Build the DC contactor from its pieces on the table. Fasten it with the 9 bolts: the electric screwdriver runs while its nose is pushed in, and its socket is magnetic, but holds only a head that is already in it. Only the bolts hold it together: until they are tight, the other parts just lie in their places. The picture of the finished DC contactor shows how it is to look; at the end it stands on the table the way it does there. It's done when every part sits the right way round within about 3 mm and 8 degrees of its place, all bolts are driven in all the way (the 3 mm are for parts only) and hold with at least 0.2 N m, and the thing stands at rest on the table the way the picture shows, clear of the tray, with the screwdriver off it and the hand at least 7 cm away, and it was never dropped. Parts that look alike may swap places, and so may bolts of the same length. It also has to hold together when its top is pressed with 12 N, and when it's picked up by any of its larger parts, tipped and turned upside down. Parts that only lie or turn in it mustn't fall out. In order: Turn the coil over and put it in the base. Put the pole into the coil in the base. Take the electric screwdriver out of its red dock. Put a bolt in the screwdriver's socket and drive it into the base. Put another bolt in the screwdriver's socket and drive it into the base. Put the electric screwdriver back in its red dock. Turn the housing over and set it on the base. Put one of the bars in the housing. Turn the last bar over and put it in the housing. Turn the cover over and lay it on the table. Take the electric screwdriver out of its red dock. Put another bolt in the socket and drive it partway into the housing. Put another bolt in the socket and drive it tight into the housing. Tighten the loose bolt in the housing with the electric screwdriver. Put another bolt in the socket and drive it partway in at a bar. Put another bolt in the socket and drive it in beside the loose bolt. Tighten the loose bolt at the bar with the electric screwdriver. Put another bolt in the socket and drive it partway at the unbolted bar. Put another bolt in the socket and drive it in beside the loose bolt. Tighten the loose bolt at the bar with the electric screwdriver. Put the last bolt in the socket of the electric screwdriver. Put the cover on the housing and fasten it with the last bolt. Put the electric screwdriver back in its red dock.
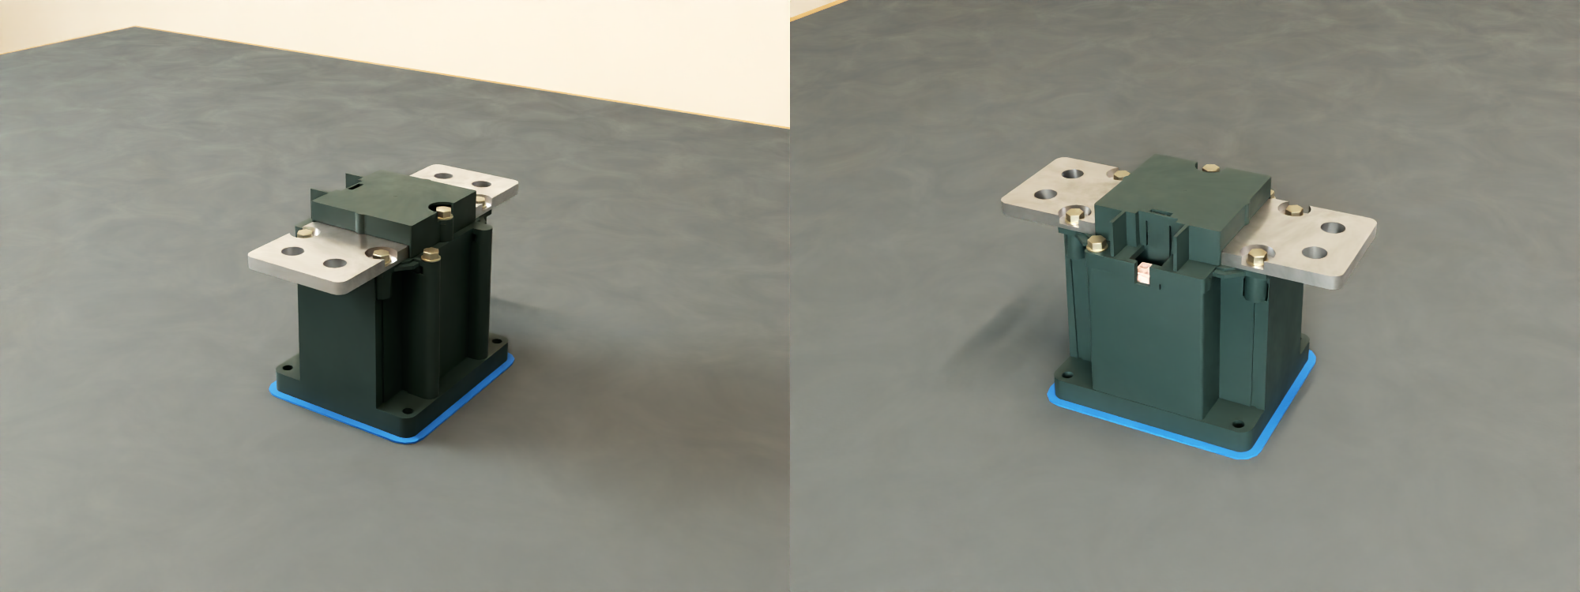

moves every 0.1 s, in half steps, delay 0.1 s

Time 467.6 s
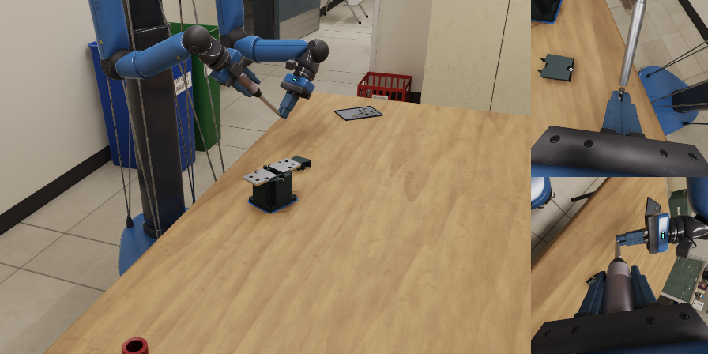C528 R488633640561570536555429544036e386617657 L508662658451577459437501577003e469617725

R503504503
R504506505
R506508506
R507508508
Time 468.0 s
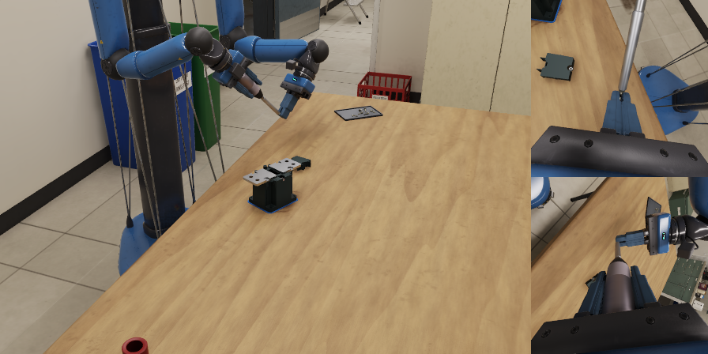C528 R489634640561570536555429545036e386617657 L508662659451577459437501577003e469617725

R508508506 L498496499
R506506506
R506504505 L497494497499500502500
L496496499
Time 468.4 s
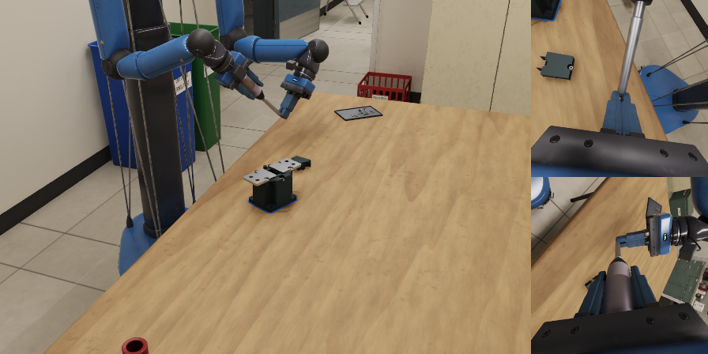C528 R489635641561571537555429545035e386617657 L508662659451577459436501577003e469617725

R505500503
R503500503
R501502504
L495498497
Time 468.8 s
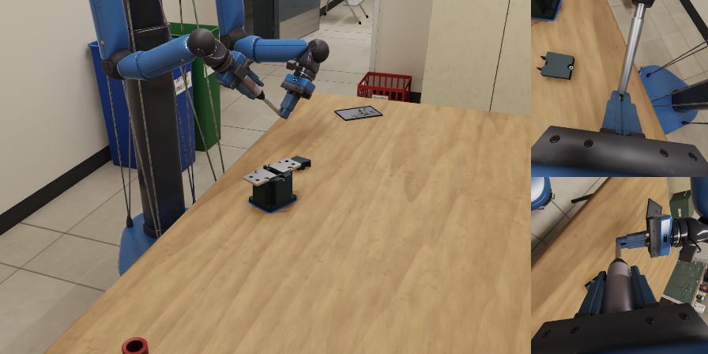C528 R490635641561571536555430545035e386617657 L508662659451577459436501577004e469617725

R502504499
L498494499
R504502501 L498494499
R502498499
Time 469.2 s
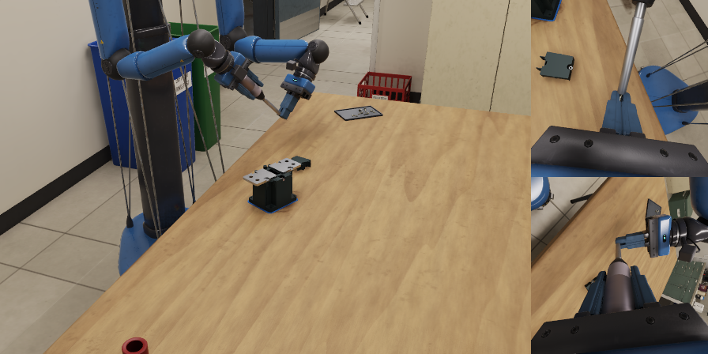C528 R489635641561570537555429544035e386617657 L508662659451577459436501577004e469617725

R498496499
R498496499
hold
hold
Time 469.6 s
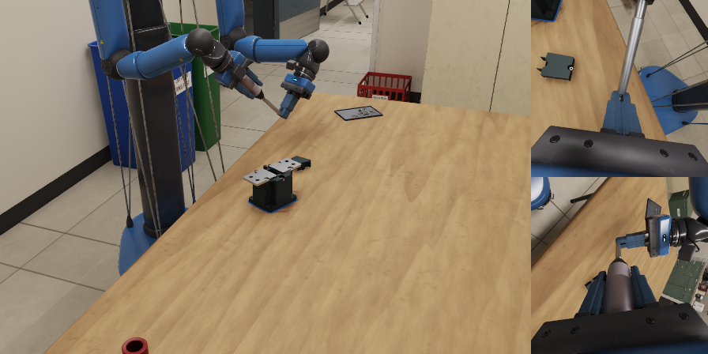C528 R489634641561570537555429544035e386617657 L508662658451577459436501577003e469617725

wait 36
L498500501500500500519
hold
hold
hold
hold
hold
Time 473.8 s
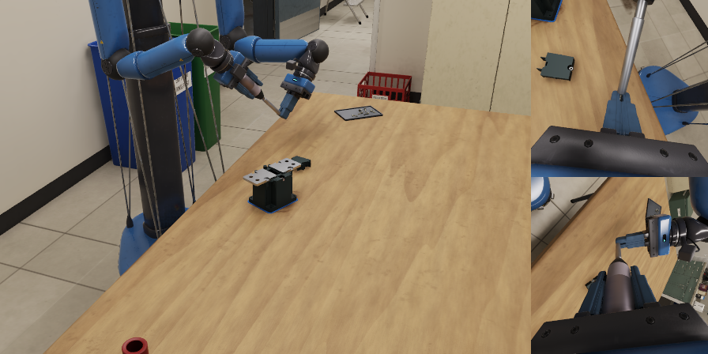C528 R489634641561570537555429544035e386617657 L508662658451577459436501577003e469617725

hold
hold
hold
hold
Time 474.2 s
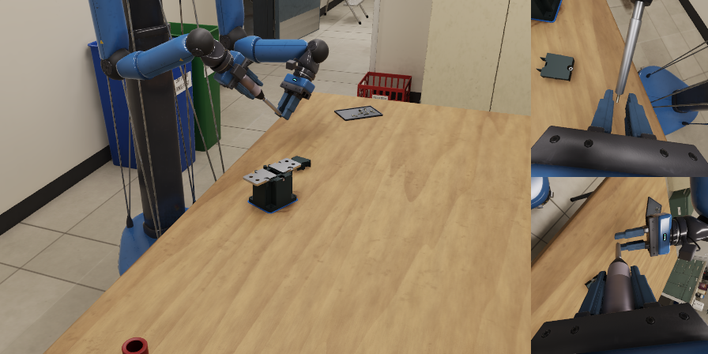C528 R489634641562570536555429544035e386617657 L508662658451577459436501577022e469617725

hold
hold
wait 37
R498496499 L501496502
R496494495 L503492503
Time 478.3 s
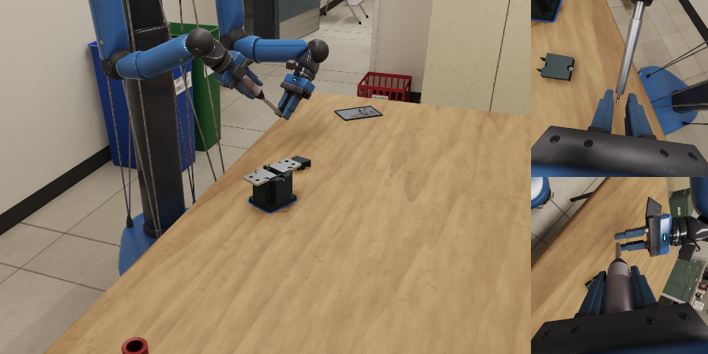C528 R489634641562570536555429544035e386617657 L508661659451577459436501577022e469617725

R495488489498498501500 L509490508498504499500
R495480478494498502500 L517490516494508494500
R499476463491498505500 L525490521490516488497
R504470444486496510500 L536492529486526481500
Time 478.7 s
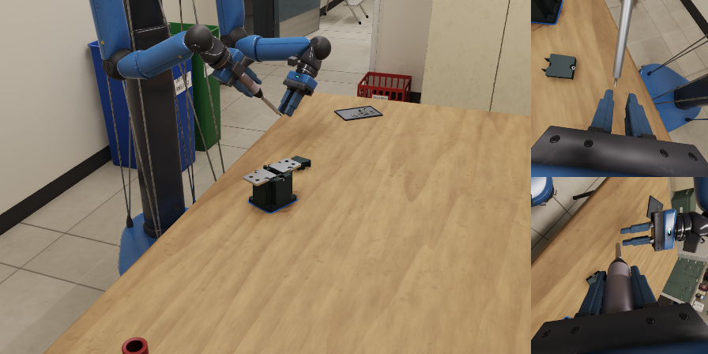C528 R488631636560573534556432548035e389617655 L512659662452577459442507581022e470617725

R510466430481494514500 L544496535480536475500
R517462419476492516500 L548504542476544470500
R524464415474492518500 L551510545474550464500
R526470413472492519500 L552512547474554462497
